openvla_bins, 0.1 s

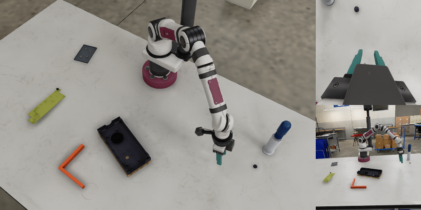R 245 201 1102, 16 60 78, -45 75 -48, 36. Camera 1086, 0 -56 -83

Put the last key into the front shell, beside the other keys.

146 130 127 128 132 137 116
